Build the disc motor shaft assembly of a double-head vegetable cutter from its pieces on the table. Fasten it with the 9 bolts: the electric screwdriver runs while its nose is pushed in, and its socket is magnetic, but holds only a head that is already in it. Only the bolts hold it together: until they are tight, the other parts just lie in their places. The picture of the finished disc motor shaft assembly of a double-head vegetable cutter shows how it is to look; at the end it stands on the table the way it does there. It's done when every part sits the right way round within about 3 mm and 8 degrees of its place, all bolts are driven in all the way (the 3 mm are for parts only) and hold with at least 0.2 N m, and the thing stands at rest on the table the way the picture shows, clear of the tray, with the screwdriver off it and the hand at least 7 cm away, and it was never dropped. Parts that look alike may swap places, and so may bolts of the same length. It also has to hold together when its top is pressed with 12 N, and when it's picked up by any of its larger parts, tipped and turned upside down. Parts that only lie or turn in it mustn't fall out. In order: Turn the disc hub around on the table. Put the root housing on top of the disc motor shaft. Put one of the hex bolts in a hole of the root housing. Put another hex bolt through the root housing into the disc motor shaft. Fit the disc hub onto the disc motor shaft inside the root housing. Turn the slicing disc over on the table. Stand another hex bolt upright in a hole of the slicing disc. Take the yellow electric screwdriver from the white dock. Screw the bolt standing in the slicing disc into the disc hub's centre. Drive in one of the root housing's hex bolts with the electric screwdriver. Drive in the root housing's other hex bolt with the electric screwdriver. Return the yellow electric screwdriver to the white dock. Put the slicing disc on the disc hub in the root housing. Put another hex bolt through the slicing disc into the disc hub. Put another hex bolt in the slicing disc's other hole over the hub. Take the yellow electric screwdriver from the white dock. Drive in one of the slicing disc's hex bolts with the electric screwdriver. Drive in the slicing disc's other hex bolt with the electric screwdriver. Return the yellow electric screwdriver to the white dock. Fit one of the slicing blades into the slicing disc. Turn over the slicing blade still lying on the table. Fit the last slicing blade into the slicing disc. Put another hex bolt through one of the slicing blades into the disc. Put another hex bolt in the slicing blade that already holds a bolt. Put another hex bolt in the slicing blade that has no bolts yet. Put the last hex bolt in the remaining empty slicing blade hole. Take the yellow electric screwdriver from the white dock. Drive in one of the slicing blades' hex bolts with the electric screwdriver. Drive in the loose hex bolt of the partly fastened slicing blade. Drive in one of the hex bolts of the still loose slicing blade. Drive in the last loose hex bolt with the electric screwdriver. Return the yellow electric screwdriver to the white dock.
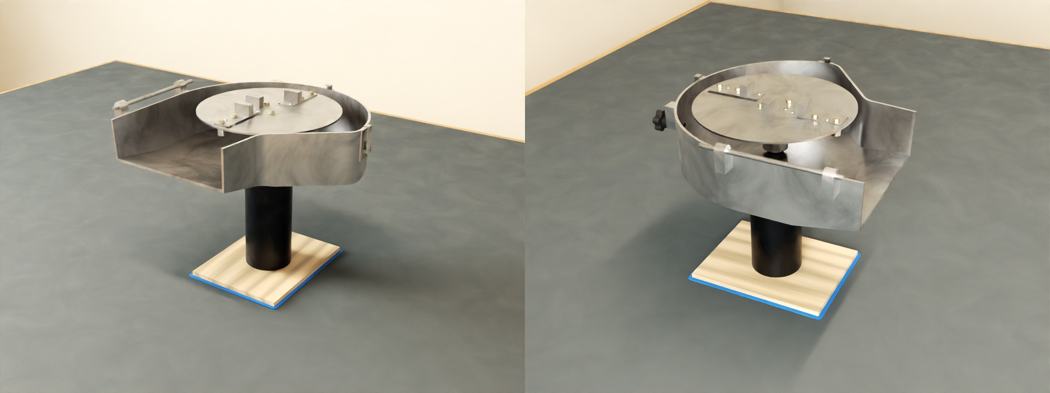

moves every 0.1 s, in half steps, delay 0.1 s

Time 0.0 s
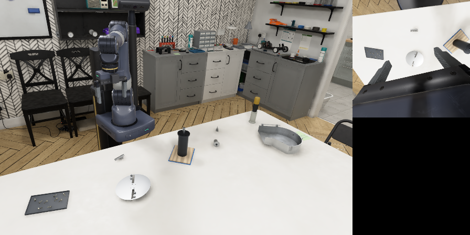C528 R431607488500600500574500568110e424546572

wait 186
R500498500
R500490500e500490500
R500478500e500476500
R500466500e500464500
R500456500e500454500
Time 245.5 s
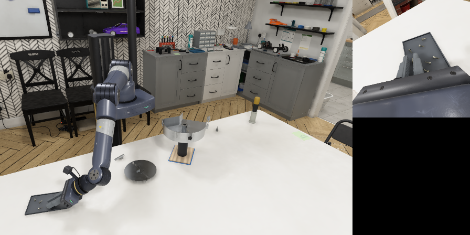C528 R382689414415550482479499598012e428599484

R498500502
hold
hold
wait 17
R498502502
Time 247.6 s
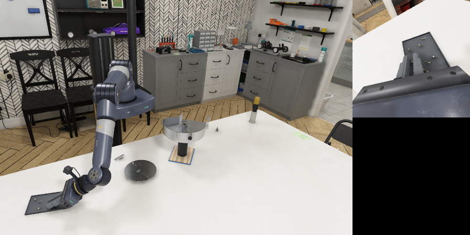C528 R382689414415550483479499598012e428599484

R498504502
R500504502500500500497
hold
hold
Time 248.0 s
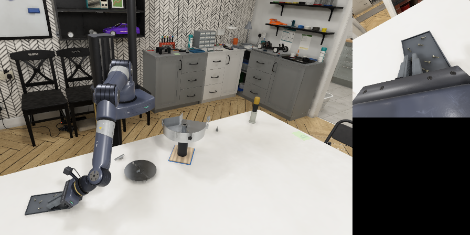C528 R382690414415550483479499598008e428600484

hold
hold
hold
hold
hold
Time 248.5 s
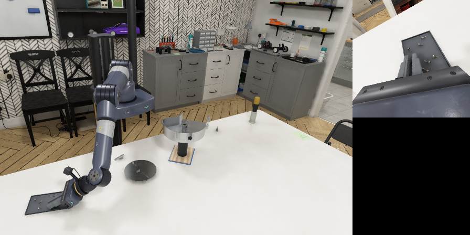C528 R382690414415550483479499598008e428600484

hold
hold
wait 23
R500500502
R500502502
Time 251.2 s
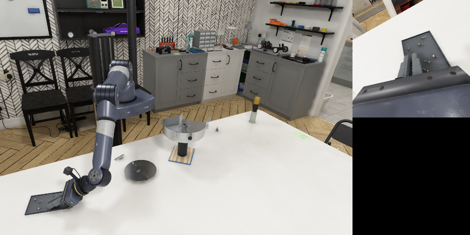C528 R382690414415550483479499598008e428600484

R500502502
R500502502
R500502500
R500502502
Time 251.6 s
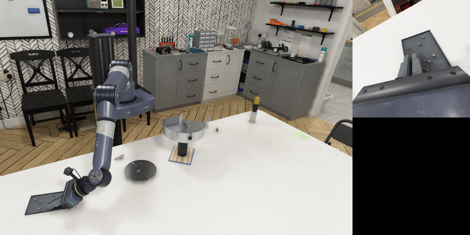C528 R382691414415550483479499598008e428601484

R498502502
R500498502
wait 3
R498498502
hold
hold
R500498502500500500492
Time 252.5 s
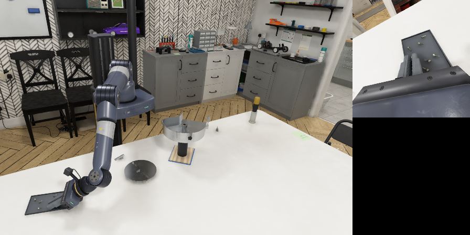C528 R382691414415550483479499598008e428601484

hold
hold
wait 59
R498498502
R500486502498502500500
